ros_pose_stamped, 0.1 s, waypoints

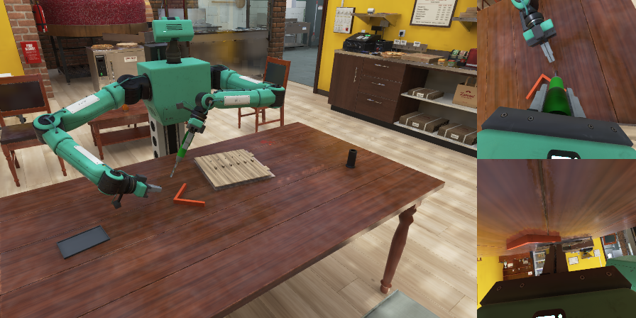R 505 -315 53, -14 85 -50, -99 -16 1, 2. L 474 -167 199, 9 -57 -82, -89 32 -32, 37. Base. Camera 1598 -678 747, -73 51 -45, 57 82 1
right_pose: {position: {x: 0.5045, y: -0.3154, z: 0.0527}, orientation: {x: -0.660, y: 0.563, z: 0.382, w: 0.320}}
right_gripper: {position: 0.0017}
left_pose: {position: {x: 0.4745, y: -0.1668, z: 0.1986}, orientation: {x: 0.516, y: -0.802, z: 0.276, w: 0.119}}
left_gripper: {position: 0.0372}
base: {forward: 0.0000, left: 0.0000, turn_left: 0.000}

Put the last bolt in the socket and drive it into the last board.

right_pose: {position: {x: 0.5047, y: -0.3137, z: 0.0529}, orientation: {x: -0.660, y: 0.562, z: 0.381, w: 0.323}}
right_gripper: {position: 0.0003}
left_pose: {position: {x: 0.4816, y: -0.1962, z: 0.2005}, orientation: {x: 0.511, y: -0.797, z: 0.296, w: 0.128}}
left_gripper: {position: 0.0000}
base: {forward: 0.0000, left: 0.0000, turn_left: -0.001}
